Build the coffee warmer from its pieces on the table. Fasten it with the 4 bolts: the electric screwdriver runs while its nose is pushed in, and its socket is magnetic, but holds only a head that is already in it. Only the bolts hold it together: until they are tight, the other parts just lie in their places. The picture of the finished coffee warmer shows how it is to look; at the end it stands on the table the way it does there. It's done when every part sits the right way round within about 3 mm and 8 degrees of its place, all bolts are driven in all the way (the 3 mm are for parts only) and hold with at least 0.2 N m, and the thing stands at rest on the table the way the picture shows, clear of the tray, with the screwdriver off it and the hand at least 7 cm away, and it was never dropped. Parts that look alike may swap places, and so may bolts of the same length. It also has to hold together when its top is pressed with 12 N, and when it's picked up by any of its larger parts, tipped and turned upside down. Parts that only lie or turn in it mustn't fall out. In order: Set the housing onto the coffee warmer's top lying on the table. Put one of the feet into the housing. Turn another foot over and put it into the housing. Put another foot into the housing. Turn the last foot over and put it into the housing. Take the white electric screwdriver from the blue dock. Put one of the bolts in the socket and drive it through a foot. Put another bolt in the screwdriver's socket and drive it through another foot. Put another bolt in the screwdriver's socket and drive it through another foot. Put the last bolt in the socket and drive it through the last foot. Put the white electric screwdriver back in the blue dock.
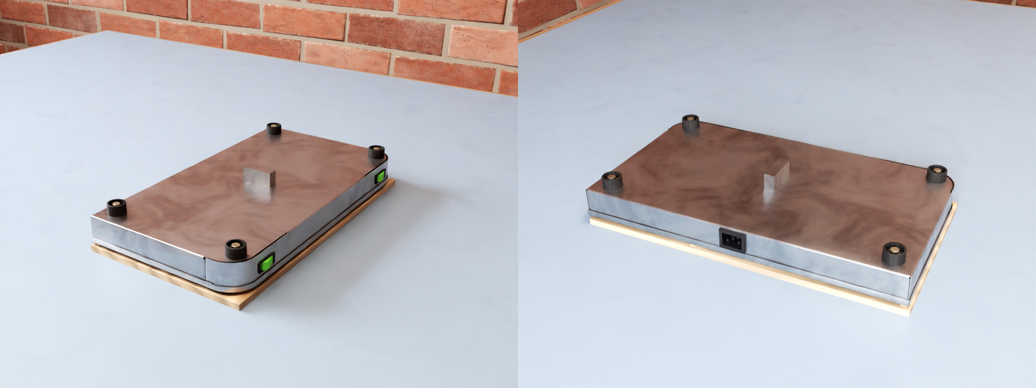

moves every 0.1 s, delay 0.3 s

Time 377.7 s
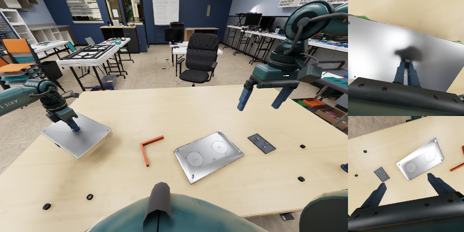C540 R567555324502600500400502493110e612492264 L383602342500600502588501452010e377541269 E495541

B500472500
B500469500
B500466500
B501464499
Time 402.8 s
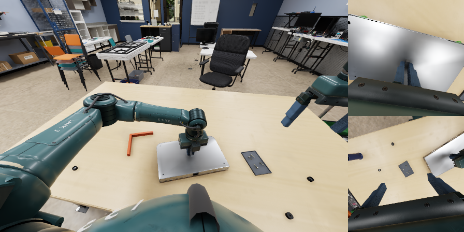C540 R590556303502600500402502520110e618492233 L520620321498600503599501515010e445554318 E510541

hold
hold
hold
hold
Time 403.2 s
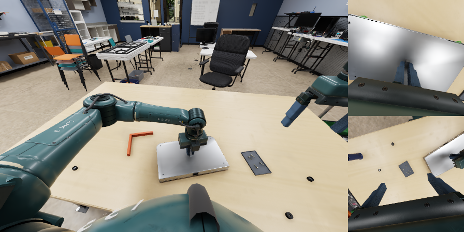C540 R590556303502600500402502520110e618492233 L520620322499600502599501515010e445554318 E510541

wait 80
L499502498500500500520
hold
L499500498
hold
hold
L500496500
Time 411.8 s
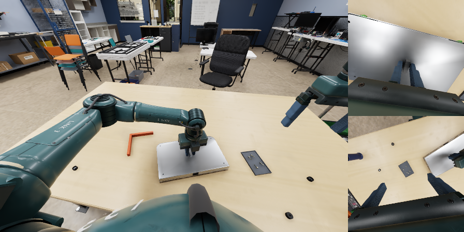C540 R590556303502600500402502520110e618492233 L520620321499600502599501515030e445554318 E510541

L500490499
L498481499
L495473499499499500500
L482477499500494500500
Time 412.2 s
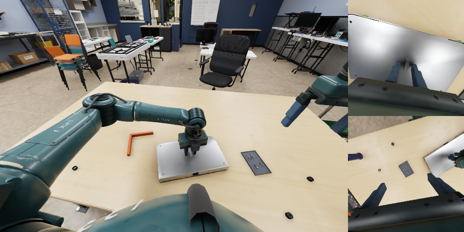C540 R590556303502600500402502520110e618492233 L520617321499600502599501515030e445553319 E510541

L466489497500489500500
L452498496500485500500
L446501494499484500500
L446503493499484500500
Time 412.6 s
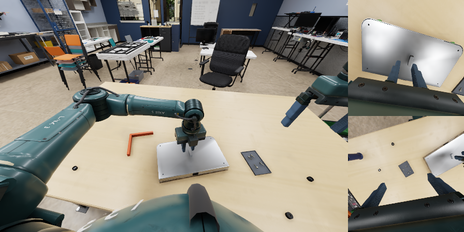C540 R590556303502600500402502520110e618492233 L512610320499600502597501523030e436549319 E510541

L447503494500484500500
L446504495500483501500
L445505495499483501500e451495473
Re500500500 L445504495499484501500
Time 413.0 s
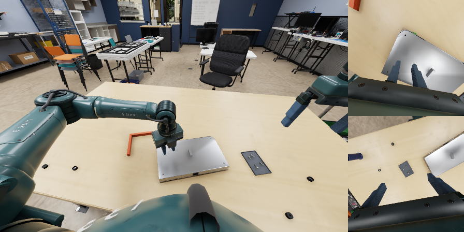C540 R590556303502600500402502520110e618492233 L490610318499600502589500545030e414549313 E510541

L447503495500484500500
L447503494500484500500
L447501494500484500500
L446502493499483501500
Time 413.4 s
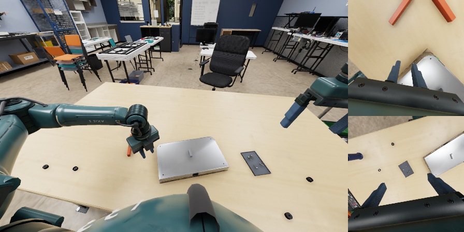C540 R590556303502600500402502520110e618493233 L467612317498600501576501565030e393548300 E510541

L446502494499483501500
L446503495500484500500
L445503494500484500500
L445503494500484501500
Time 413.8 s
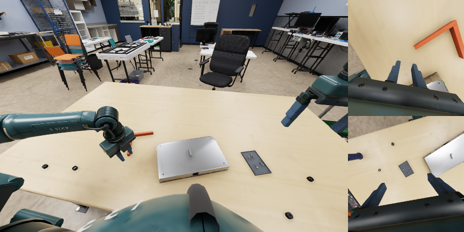C540 R590555303502600500402502520110e618492233 L442613314498600500555501584030e377545281 E510541

L446503495500484501500
L447503496500483500500
L446502495500483500500
L445502494500484500500e496494464
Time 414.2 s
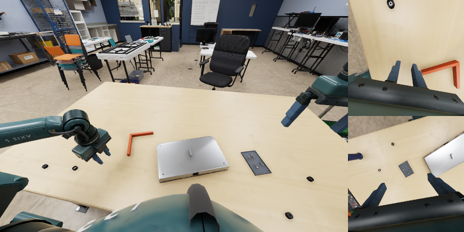C540 R590556303502600500402502520110e618492233 L421614313498600500537501593030e369541261 E510541

L446503494500484500500
L454507495500486500500
L466511497500489501500
L480515499500494501500
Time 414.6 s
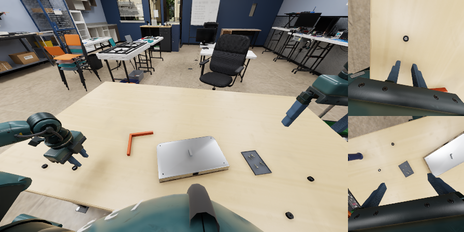C540 R590554303502600500402502520110e618492233 L398614311499600499513501599030e367536245 E510541

L492515500
L499510500
hold
L500501500
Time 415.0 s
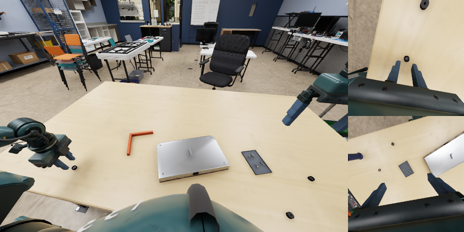C540 R590554303502600500402502520110e618492233 L388620310499600499503501600030e367535243 E510541

hold
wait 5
L500503500
L500507500500500500503
L499512500
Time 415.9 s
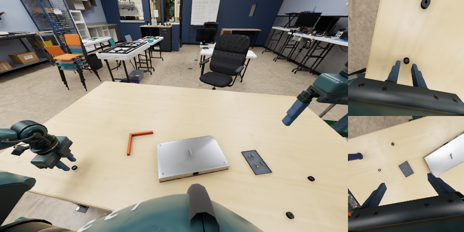C540 R590554303502600500402502520110e618492233 L388621310498600499503501600030e367535244 E510541

L498515501500500500496
L499514501
L500510500
L500505500
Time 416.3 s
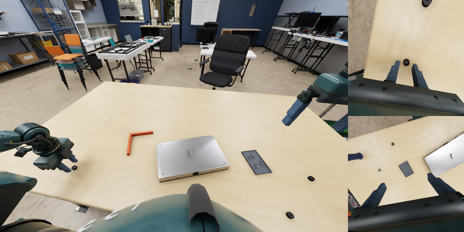C540 R590554303502600500402502520110e618492233 L388625310498600499503501600029e367536246 E510541

L500502500
hold
L500500500500500500496
hold
